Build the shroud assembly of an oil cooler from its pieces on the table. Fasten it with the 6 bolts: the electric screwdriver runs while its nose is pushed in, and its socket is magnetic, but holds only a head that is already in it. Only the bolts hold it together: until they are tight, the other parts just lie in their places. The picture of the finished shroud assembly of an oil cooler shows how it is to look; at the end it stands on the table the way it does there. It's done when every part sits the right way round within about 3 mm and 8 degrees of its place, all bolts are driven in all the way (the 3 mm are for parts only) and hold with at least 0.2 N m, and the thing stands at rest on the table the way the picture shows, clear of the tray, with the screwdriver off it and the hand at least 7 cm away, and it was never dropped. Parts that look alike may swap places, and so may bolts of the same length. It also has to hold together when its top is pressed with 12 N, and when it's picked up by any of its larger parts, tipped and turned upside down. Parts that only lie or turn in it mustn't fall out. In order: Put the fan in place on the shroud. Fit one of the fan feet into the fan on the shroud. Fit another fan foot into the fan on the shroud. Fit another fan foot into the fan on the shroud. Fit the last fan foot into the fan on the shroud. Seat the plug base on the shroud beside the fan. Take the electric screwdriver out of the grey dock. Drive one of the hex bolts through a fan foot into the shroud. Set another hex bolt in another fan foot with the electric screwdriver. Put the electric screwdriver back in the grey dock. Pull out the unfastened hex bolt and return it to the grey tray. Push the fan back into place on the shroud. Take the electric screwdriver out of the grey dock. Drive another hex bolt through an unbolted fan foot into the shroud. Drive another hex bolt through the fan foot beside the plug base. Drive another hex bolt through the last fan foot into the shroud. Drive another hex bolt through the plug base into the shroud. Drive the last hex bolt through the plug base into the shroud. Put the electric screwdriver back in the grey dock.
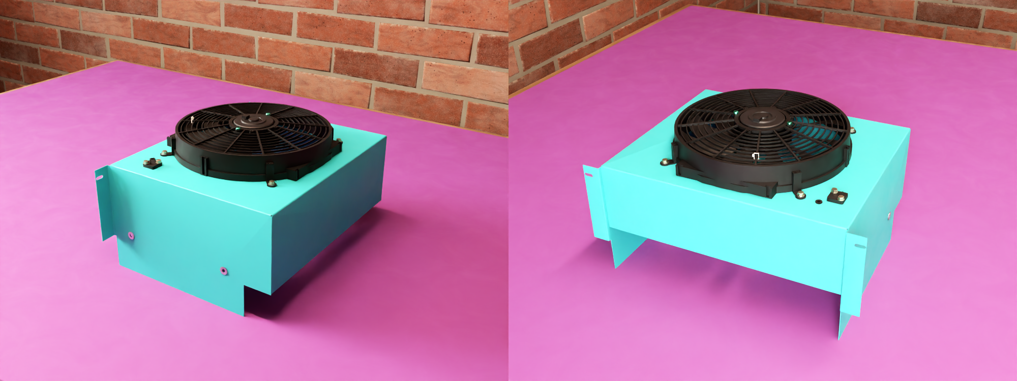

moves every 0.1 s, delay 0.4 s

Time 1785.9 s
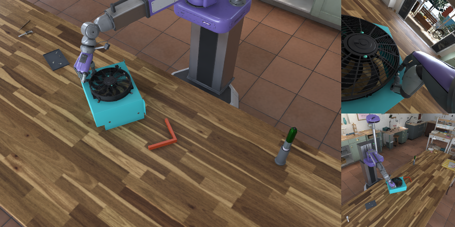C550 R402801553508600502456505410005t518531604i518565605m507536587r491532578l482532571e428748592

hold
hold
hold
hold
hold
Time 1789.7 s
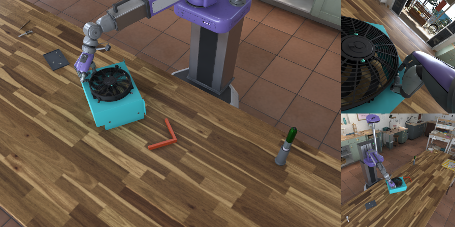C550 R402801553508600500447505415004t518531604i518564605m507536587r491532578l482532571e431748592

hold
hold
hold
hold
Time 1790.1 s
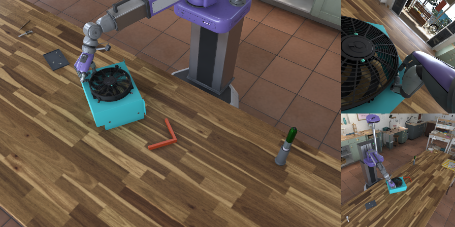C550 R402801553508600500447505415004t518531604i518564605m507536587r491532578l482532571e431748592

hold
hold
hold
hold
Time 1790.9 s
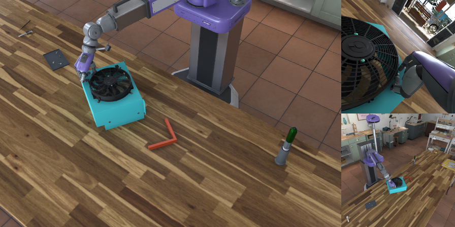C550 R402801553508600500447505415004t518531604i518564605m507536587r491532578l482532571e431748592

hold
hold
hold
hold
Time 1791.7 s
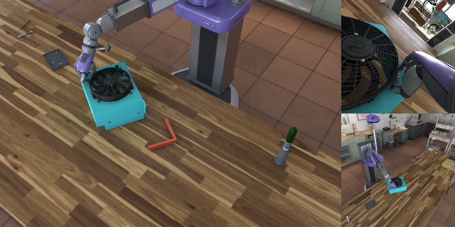C550 R402801553508600500447505415004t518531604i518564605m507536587r491532578l482532571e431748592

Ri500501500
hold
hold
hold
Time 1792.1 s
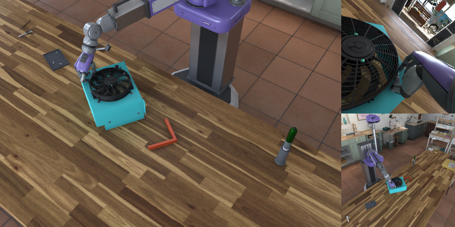C550 R402801553508600500447505415004t518531604i518564605m507536587r491532578l482532571e431748592

hold
hold
hold
hold
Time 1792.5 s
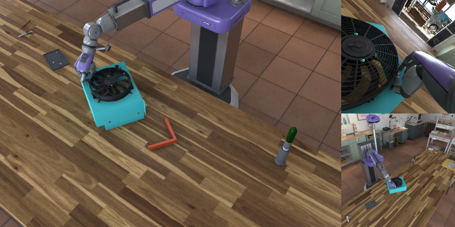C550 R402801553508600500447505415005t518531604i518565605m507536587r491532578l482532571e431748592

hold
hold
hold
hold
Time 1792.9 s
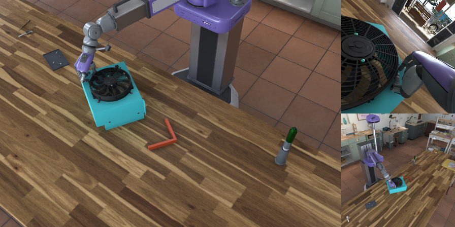C550 R402801553508600500447505415005t518531604i518565605m507536587r491532578l482532571e431748592

R500498501
R500497501t500502500i500498500
R500497501t500501500i500499500
Rt500504499i501496499m500499498r500499498l501500498
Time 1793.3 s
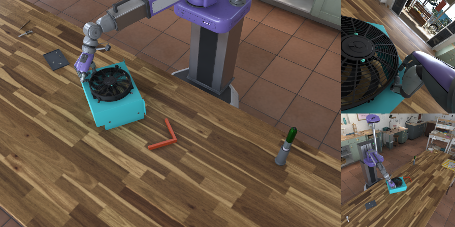C550 R402801553508600500447505415005t518531604i518565605m507536587r491532578l482532571e431748592

Rt500506498i501494497m500498496r500499496l501499496
R500499501t500506498i501494497m500498496r500499496l502499496
Rt501505498i501495498m500498496r500499496l502499496
Rt500497502i500501502m500502503r500500503l499501504
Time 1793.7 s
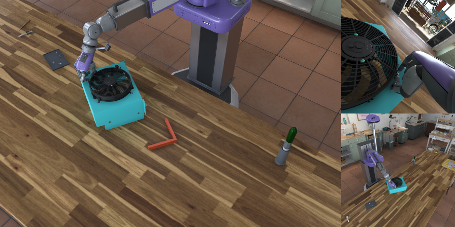C550 R402801553508600501447505415002t518533603i518563605m507536586r491532578l482532570e431747592

Rt500497502
Rt499498502l499501503
Rl500501501
hold
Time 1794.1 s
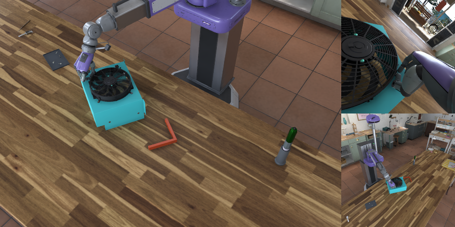C550 R402801553508600500447505415000t518538602i519557602m507534583r492530575l483531566e431747592

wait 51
R500500501
hold
R500500500
hold
hold
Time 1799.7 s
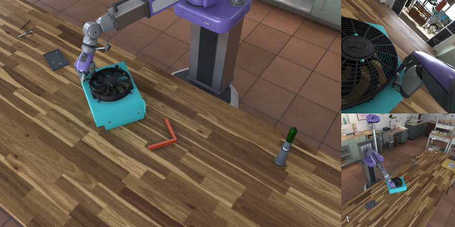C550 R402801553508600500447505415000t517536604i519559604m507537586r492531578l482532570e431747592

hold
hold
hold
hold
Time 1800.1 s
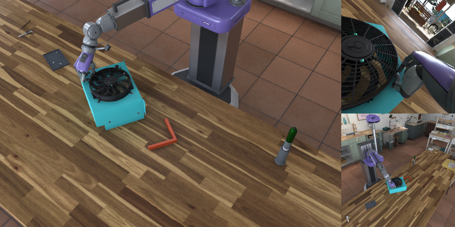C550 R402801553508600500447505415000t517536604i519559604m507537586r492531578l482532570e430748592

Rt500502500i500498499
Rt500505500i500495499
hold
Rt501500500i501496499
Rt500500499i500499499r500500499
Rt501503497i501498498m500498497r500499497l501499498
Rm500498496r500499496l501499496
Rt500504498i500497499m500498496r500499496
Rt500504499m500498496r500499496l501499496
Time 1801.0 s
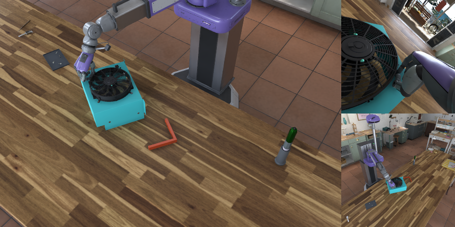C550 R402801553508600500447505415000t518538604i520555603m507537586r492531578l482532570e430748592

Rm500499496r500499496l501500497
R500500501m500499496r500499496l501500497
Rt501504498m500499497r500500497l501500498
Rt501505497i501497498m500499497r500500497l501500498
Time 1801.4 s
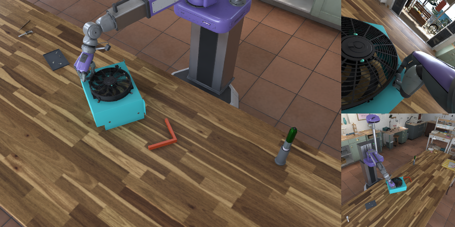C550 R402801553508600500447505415000t518539603i520554602m507534582r492530574l482531566e430748592

Rm500500497r500500497l501500498
Ri501496498m500500497r500500496l501500498
Rt500506497m500500497l501500498
Rm500500497r500500497
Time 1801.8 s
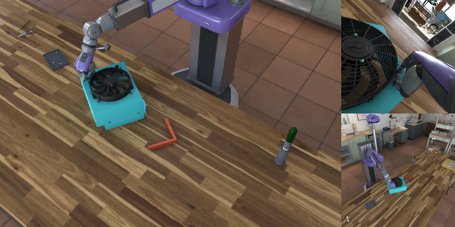C550 R402801553508600500447505415000t518539604i520554602m507533578r492529570l483531563e430747592

Rm500500497r500500497l500500499
Ri501495497r500500497l500500499
Rt501507496m500499498r499500497l500500499
Ri500495497l501500499
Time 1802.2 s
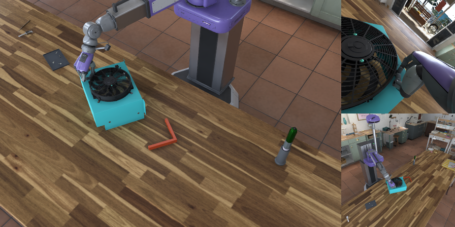C550 R402801553508600500447505415000t518540604i520554602m507533574r492529567l483531560e430747592

hold
Rm500500499r500500498
hold
hold
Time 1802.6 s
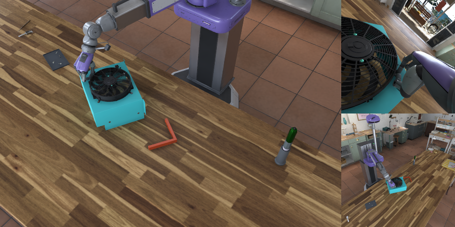C550 R402801553508600500447505415000t517540604i521554602m507533571r492529565l483531558e430747592

Rt502506496
Ri501496498
hold
hold
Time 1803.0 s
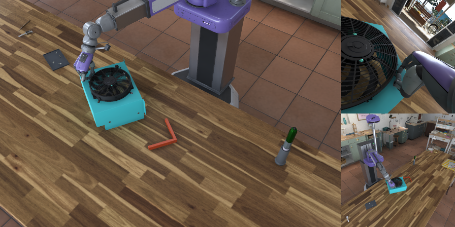C550 R402801553508600500447505415000t517540603i520553602m507532570r492529564l483531557e430747592

hold
hold
hold
hold
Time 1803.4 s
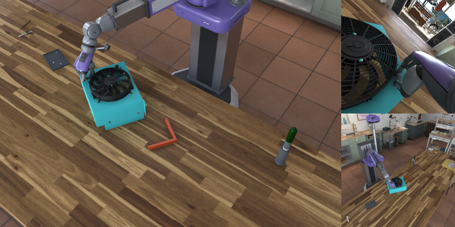C550 R402801553508600500447505415000t517540603i520553602m507532570r492529564l483531557e430748592

hold
hold
Rt503507496
hold
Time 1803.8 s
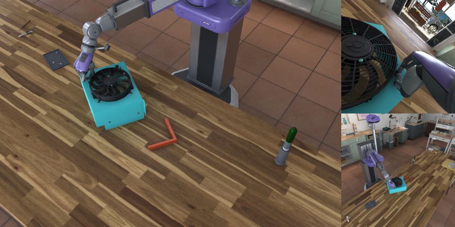C550 R402801553508600500447505415000t517540603i520553602m507532570r492529564l483531557e430748592

hold
hold
hold
hold
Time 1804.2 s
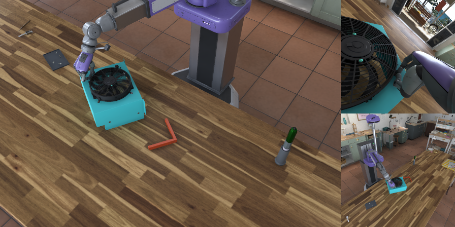C550 R402801553508600500447505415000t517540603i520554602m507532570r492529564l483531557e430747592

hold
hold
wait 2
Ri500496498
R502499500
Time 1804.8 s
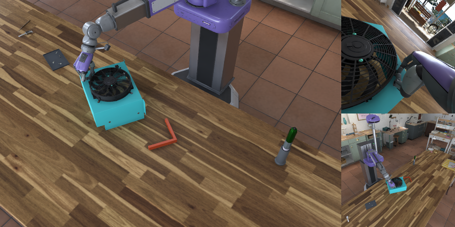C550 R402801553508600500447505415000t517541604i520554602m507532570r492529564l483531557e430747592

hold
hold
hold
Ri501496498
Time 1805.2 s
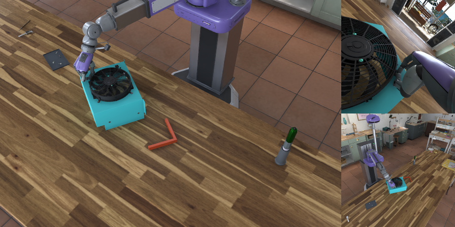C550 R402801553508600500447505415000t517541604i520554602m507532570r492529564l483531557e430747592

hold
hold
hold
Rt502507495
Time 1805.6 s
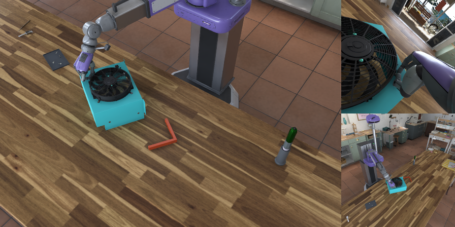C550 R402801553508600500447505415000t517540604i520554602m507532570r492529564l483531557e430747592

Rt503509494i501493497m500500501
Rt503515488i502488492m500500502r499501500l500500502
Rt504519485i503485489l500500501
Rt504520484i503485488m500501500r500500499
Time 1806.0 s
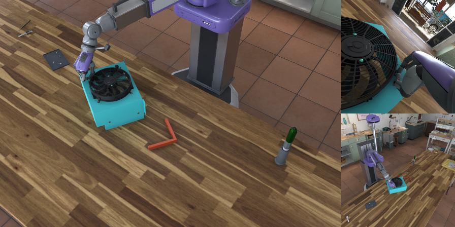C550 R402801553508600500447505415000t518540604i520554603m507532570r492529564l483531557e430747592

Rm500500499r500500498l501500500
hold
Rm500500499l501500500
hold
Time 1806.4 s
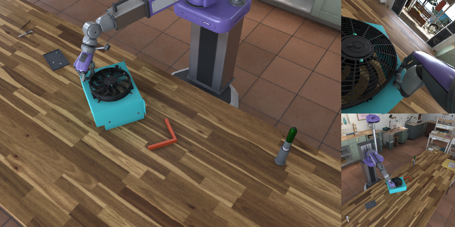C550 R402801553508600500447505415000t517541604i520553603m507532572r492529565l482531558e430747592

hold
hold
Rt505517486i504485489
Rt503515488i503485488
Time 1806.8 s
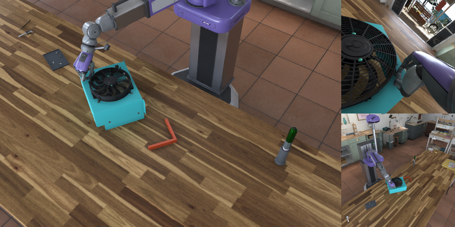C550 R401801553508600500447505416000t517542603i520553602m507533570r492529564l483531557e430747593

Ri504485488
R500500501t503516488
hold
hold
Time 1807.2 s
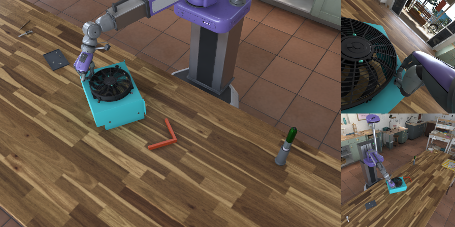C550 R402800553508600500447505415000t517544602i520552601m507533570r492529563l483531557e430747592

R500499500
hold
hold
hold
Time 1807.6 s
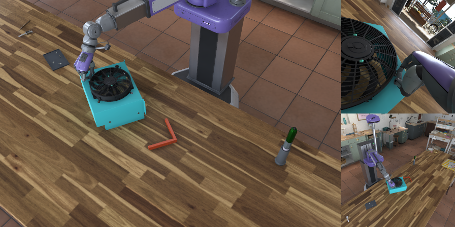C550 R402800553508600500447505415000t517545602i520551601m507533570r492529563l483531557e430747592

hold
hold
R501500501
R501500502
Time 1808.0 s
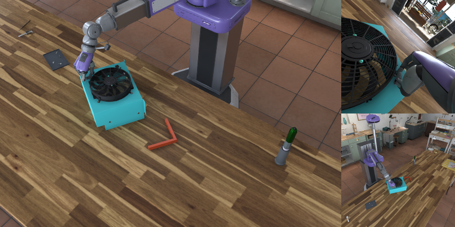C550 R402800553508600500447505415000t517545602i520551601m507533570r492529563l483531557e430747592

Ri504485487
hold
hold
hold
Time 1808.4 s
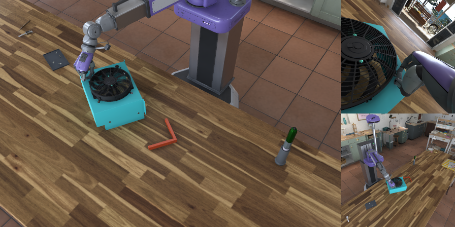C550 R402800553508600500447505415000t517545602i520551601m507533570r492529563l483531557e430747592

hold
hold
hold
hold
